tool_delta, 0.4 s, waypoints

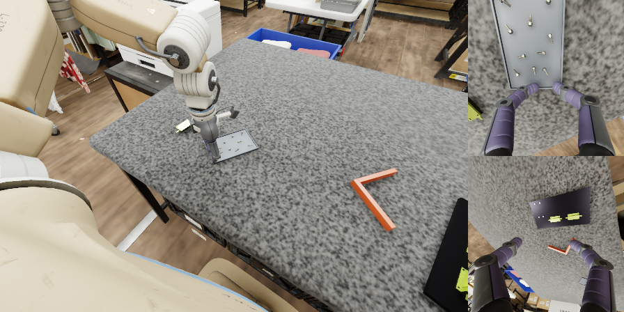R 502 149 24, 18 94 29, -86 29 -42, 80, tips 0 -49 146, 0 48 146. L -66 440 366, 4 100 3, 41 1 -91, 22, tips 0 19 146, 0 -20 147. Base. Head 33 51. Camera 460, 0 78 63, 100 0 0

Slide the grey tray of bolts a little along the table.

R500500500500500500501t500499500i500500500 L496500500499499499499t500500500i500501500 B500501500 E500500
